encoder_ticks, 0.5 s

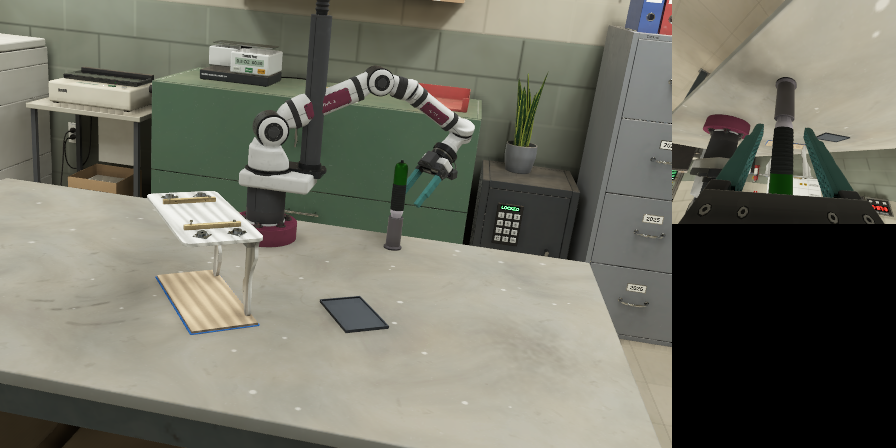R joints -116 58 64 -61 124 116, -93 363 129, 55 -45 -70, 65 76 2, 58. Camera 1778 473 669, -94 -15 -32, -19 98 9
732,2710,2773,1356,3463,3373,58

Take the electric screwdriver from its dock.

736,2697,2804,1370,3436,3390,46
